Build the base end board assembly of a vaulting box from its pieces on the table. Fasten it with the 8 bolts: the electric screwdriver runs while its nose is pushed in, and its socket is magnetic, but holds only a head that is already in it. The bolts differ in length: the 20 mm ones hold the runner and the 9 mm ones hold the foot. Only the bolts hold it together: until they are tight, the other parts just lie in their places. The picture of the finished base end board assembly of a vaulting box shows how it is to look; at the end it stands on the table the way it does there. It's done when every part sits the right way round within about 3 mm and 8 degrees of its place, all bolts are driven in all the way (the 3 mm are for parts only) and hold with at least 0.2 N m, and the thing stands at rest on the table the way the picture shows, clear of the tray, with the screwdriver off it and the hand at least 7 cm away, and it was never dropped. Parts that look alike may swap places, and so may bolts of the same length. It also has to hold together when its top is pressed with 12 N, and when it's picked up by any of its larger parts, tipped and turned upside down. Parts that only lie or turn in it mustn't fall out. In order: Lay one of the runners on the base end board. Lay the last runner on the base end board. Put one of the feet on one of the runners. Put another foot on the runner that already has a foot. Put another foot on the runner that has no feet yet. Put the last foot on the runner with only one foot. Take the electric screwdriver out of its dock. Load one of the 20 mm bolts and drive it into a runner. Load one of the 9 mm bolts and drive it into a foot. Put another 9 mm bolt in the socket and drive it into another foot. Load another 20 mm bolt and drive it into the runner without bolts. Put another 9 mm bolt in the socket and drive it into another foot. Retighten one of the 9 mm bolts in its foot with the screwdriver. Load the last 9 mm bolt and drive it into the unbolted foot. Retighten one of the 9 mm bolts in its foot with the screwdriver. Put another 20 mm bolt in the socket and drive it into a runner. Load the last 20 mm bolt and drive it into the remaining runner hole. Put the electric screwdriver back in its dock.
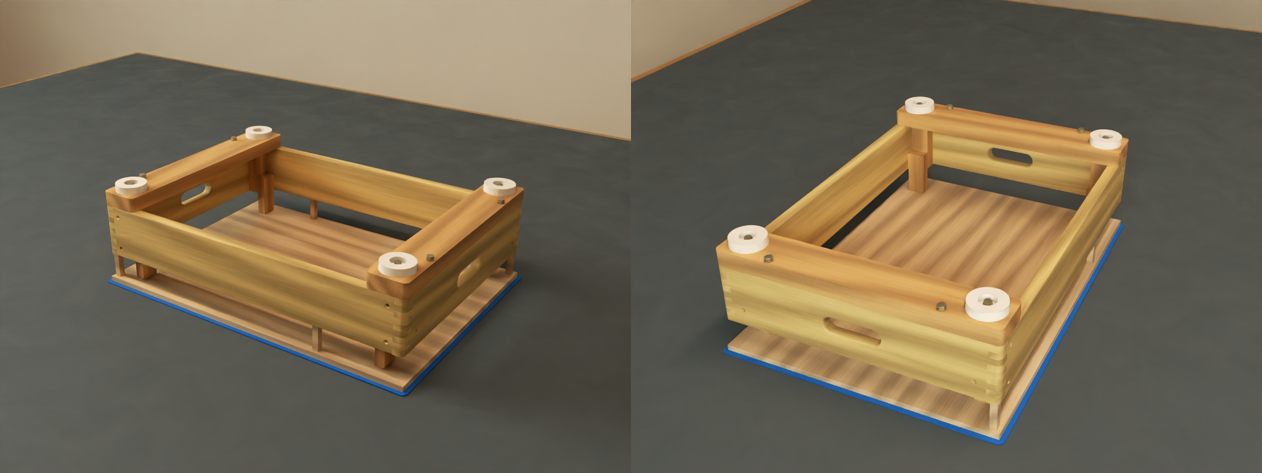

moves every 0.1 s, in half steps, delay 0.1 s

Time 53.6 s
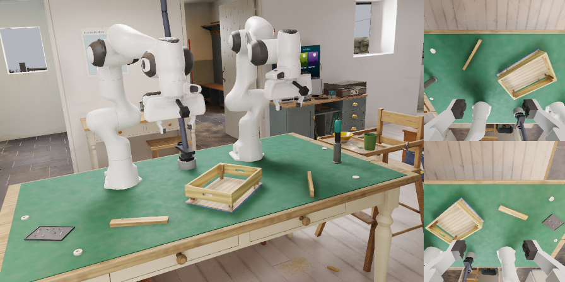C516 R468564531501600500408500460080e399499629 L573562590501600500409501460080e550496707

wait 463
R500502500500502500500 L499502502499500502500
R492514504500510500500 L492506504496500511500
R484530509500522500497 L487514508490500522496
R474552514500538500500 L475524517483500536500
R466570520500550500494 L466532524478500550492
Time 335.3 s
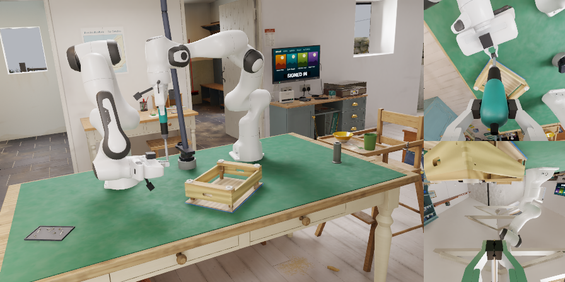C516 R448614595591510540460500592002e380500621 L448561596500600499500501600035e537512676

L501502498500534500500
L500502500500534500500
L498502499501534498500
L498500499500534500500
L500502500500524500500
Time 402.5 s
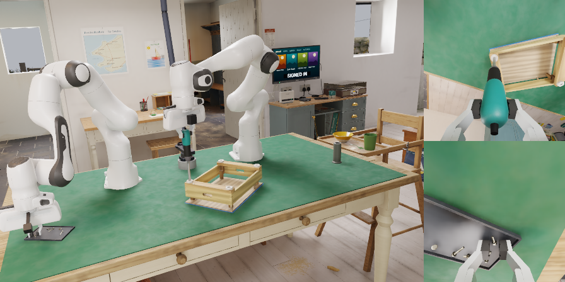C516 R327657538501600500406501465013e352517605 L469585593499600500568500574035e555513674

L503510499
L502510501
L499510502
L498510499
hold
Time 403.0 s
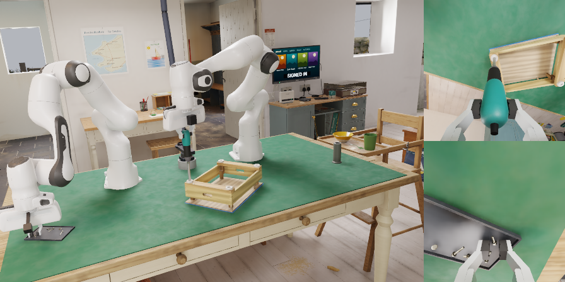C516 R327657538501600500406501465013e352517605 L469585593500600500568500574035e554513674

L501512498
L503510499
hold
hold
hold
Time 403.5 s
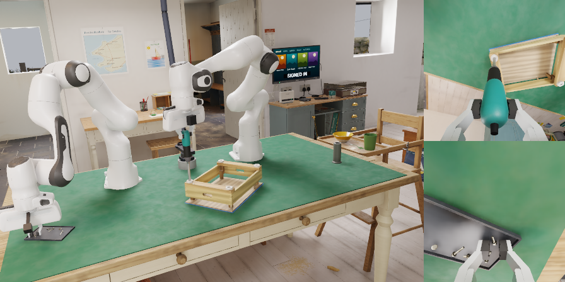C516 R327657538501600500406501465013e352517605 L469586593500600500568500573035e554513674

hold
hold
hold
hold
hold
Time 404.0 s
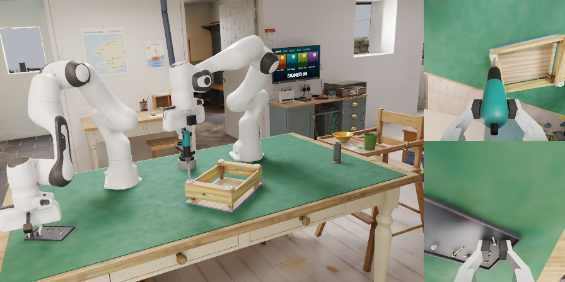C516 R327657538501600500406501465013e352517605 L469586593500600500568500573035e554513674

hold
hold
hold
hold
hold
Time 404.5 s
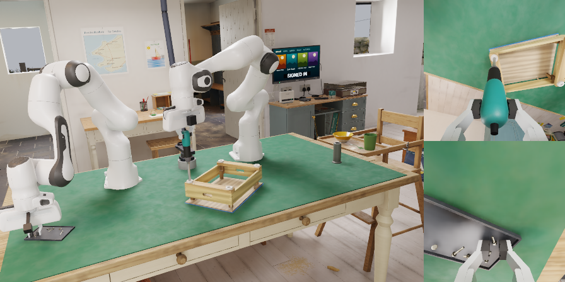C516 R327657538501600500406501465013e352517605 L469586593500600500568500573035e554513674

hold
hold
hold
hold
hold
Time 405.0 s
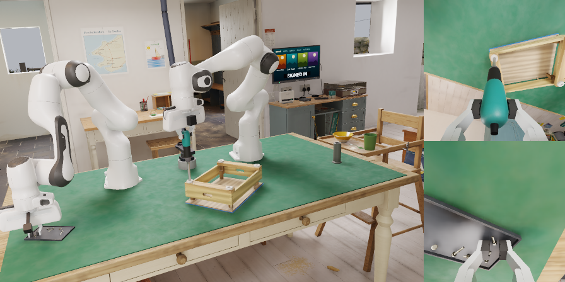C516 R327657538501600500406501465013e352517605 L469586593500600500568500574035e554513674

hold
hold
hold
hold
hold
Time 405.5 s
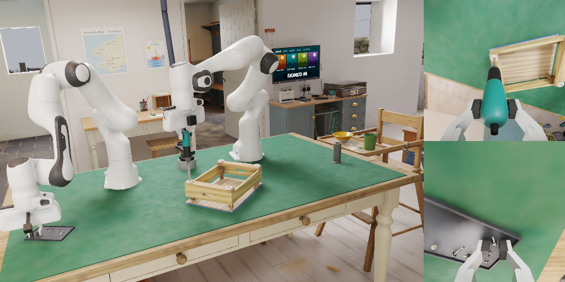C516 R327657538501600500406501465013e352517605 L469586593500600500568500574035e554513674

hold
hold
hold
hold
hold
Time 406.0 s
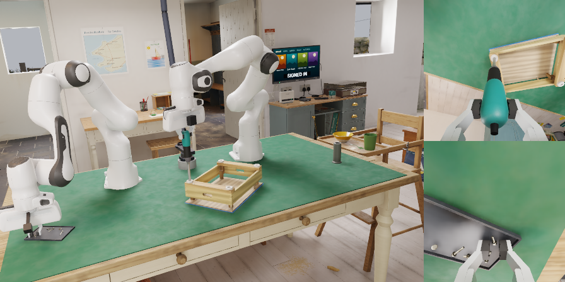C516 R327657538501600500406501465013e352517605 L469586593500600500568500574035e554513674

hold
hold
hold
hold
hold
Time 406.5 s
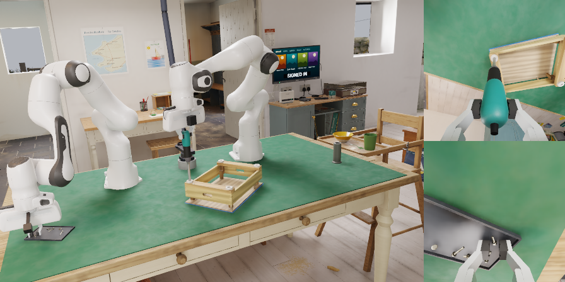C516 R327657538501600500406501465013e352517605 L469586593500600500568500574035e554513674

hold
L500500500
L502496501
L502496501
L502496501
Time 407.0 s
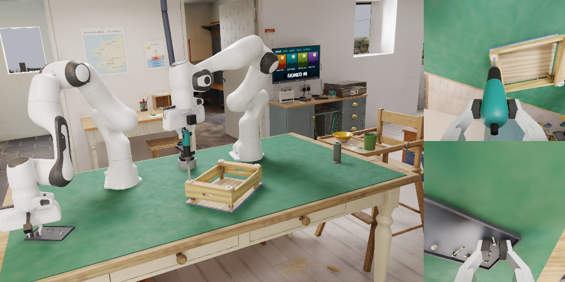C516 R327657538501600500406501465013e352517605 L469585593500600500568500573035e555513675

L500494500
L500486500
L500470500
L502462501
L502464501
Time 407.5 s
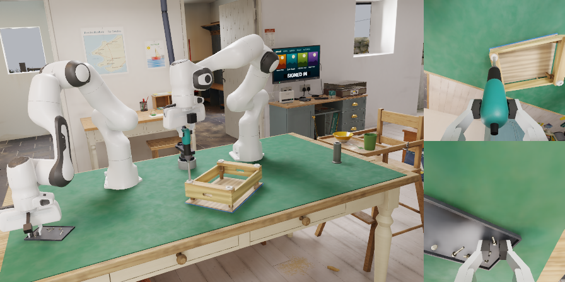C516 R327657538501600500406501465013e352517605 L470582593500600500568501573035e554512676

L502474501
L500486500
hold
hold
hold
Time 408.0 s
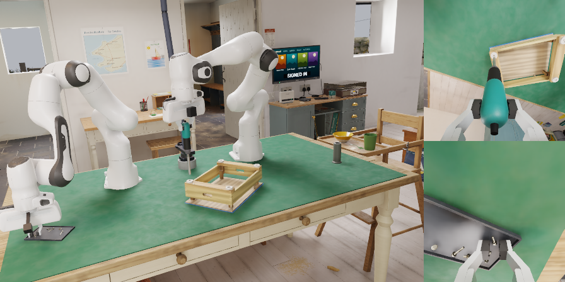C516 R327657538501600500406501465013e352517605 L470577593500600500568500574035e554511677

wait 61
R500500500500500500487
hold
hold
hold
hold
hold
hold
R501498498
R501496498
R500492500
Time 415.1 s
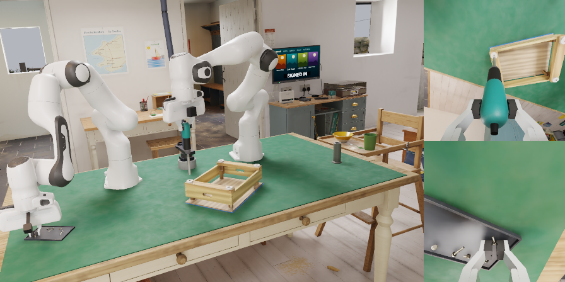C516 R327657538501600500406501465006e352517605 L470577593500600500568500574035e554511677

R499488502
R500486500
R500488500
hold
hold
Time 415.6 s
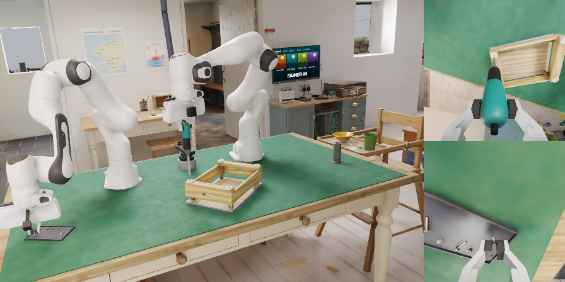C516 R327654538501600500406501465006e353516607 L470577593500600500568500574035e554511677

hold
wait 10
R506498502500514500500
R511498506500536500500
R515496505500556500500
R517496506500568500500
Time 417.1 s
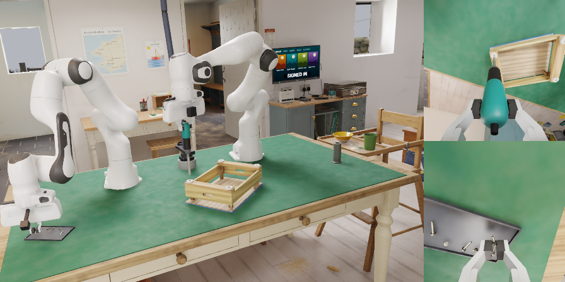C516 R329654539501600500401501489006e355515606 L470577593500600500568500574035e554511677

R519496507499572502500
R518500509502570501500
R514506507502552501500
R509514503500528500500
R506516502500510500500
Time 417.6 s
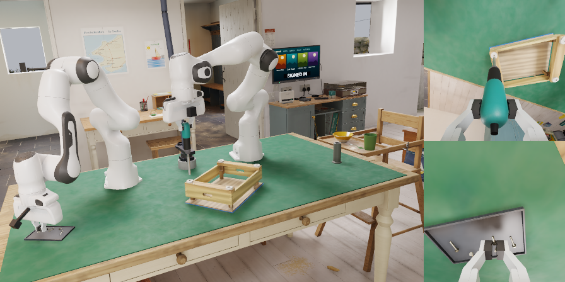C516 R333654540500600500408500540006e361514604 L470577593500600500568500574035e554511677

R502512501500504500500
R501506498
R500506500
hold
R499502502500500500514
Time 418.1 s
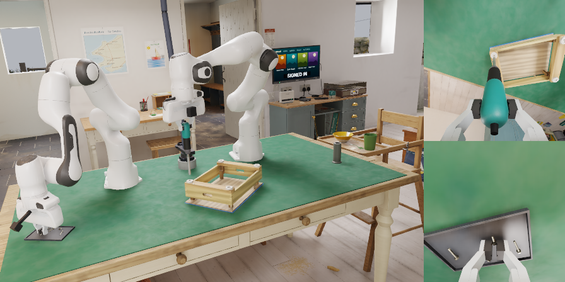C516 R334656540500600500409500542006e361515603 L470577593500600500568500574035e554511677

R500502500500500500508
hold
R500500500
hold
hold
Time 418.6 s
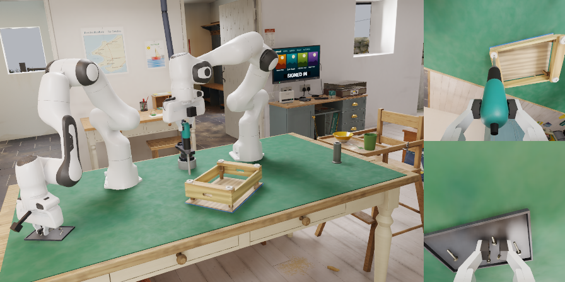C516 R334657541500600500409500542014e361515603 L470577593500600500568500574035e554511677

hold
R499492497
R498482495500500500496
R494484487
R490494480
R491504482
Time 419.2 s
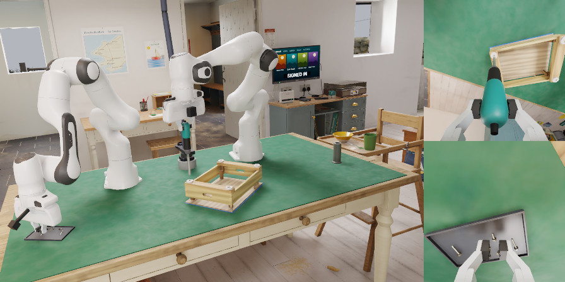C516 R332654538500600500409500542010e361515604 L470577593500600500568500574035e554511677

hold
hold
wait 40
R500498500
R501494498500488500500
R502490494500474500500
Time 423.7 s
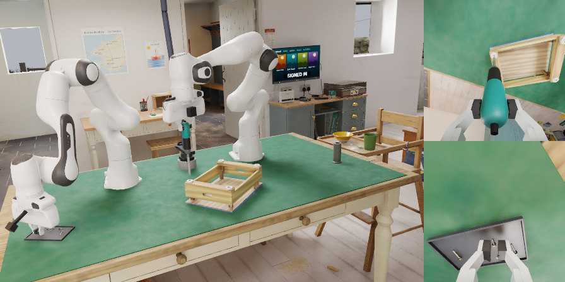C516 R332654537500600500408500539010e361515603 L470577593500600500568500574035e554511677

R504490495500464500500
R505496498500464500500
R503506499500476500500
R503512499500490500500
R500510500
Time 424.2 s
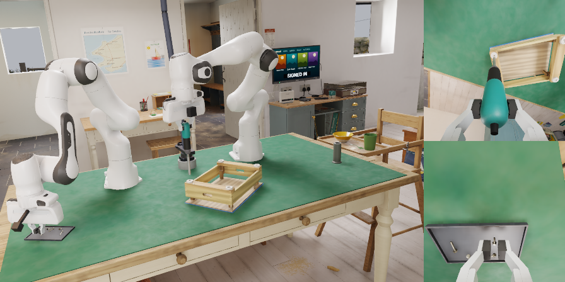C516 R333654536500600500401500515010e359515604 L470577593500600500568500574035e554511677

hold
hold
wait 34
R500502500
R499506502498502499500
R499506502
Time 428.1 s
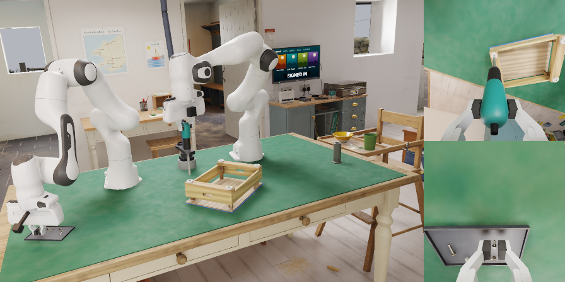C516 R333655536500600499401500516010e359516603 L470577593500600500568500574035e554511677

R500506500
R503504499
R502506501
R499506502
R499506502
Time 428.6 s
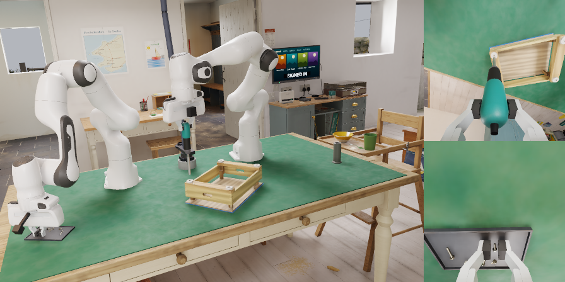C516 R333657536500600499401501516010e359517602 L470577593500600500568500574035e554511677

R499504502
hold
R500500500
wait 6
R500500500500500500490
hold
hold
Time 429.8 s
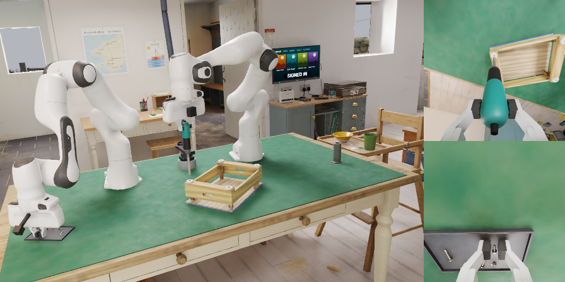C516 R333657536500600499401501516008e358517602 L470577593500600500568500574035e554511677

hold
hold
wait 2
R500496500
R500492500
R501484498
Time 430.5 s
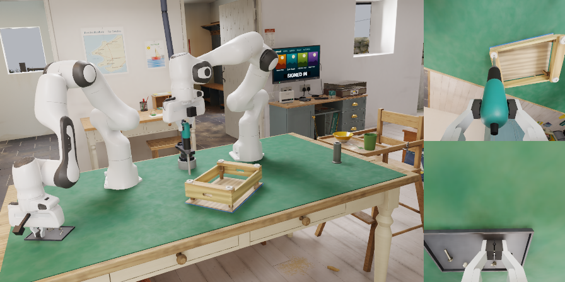C516 R333657536500600499401500516002e359517603 L470577593500600500568500574035e554511677

R501480498
R500478500
R499480502
R498486499
hold
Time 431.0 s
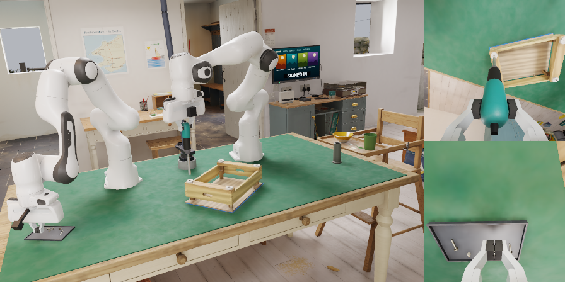C516 R333652536500600499401500516002e360514606 L470577593500600500568500574035e554511677

hold
hold
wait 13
R500492500 L500492500
R502476501 L498478499
R514462507504504495500 L489462502500494500500
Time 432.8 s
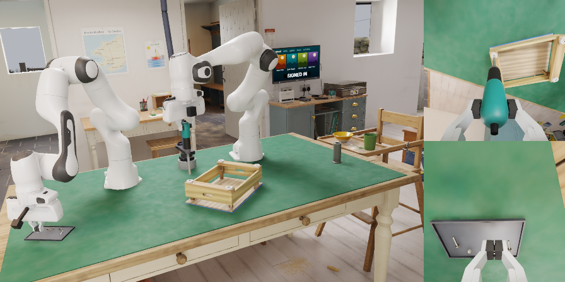C516 R333649536500600499401501516002e360512607 L470576593500600500568500574035e554511677

R538454520507510486500 L471450505500484500500e482500498
R565456533512518479500 L453442507500476500500
R587462541516522474500 L443434505500470500500
R602468549520524469500 L439430506500470500500
R603470551522524467500 L440432507500470500500
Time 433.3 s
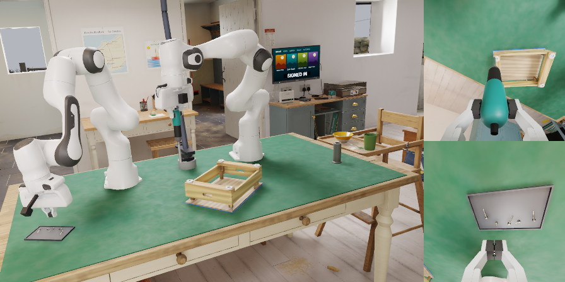C516 R350639545520598507407516533002e366504617 L458560594500600500550500587035e545511676

R598470552523524470500 L449444507498474499500
R594472552523524470500 L460466505498482499500
R592470552525522471500 L475488504498490499500
R593468550528522469500 L491510501
R595468548529522472500 L497514501
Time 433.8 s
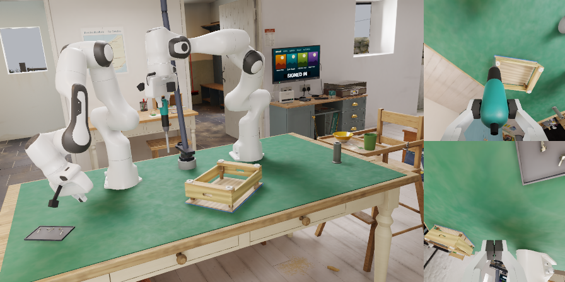C516 R375631558547586519423529557002e372499626 L449554595500600500536500593035e537513675

R595470548529520472500
R598470547529518472500
R597470549531518473500
R597468549533518473500
R597468549535516474500
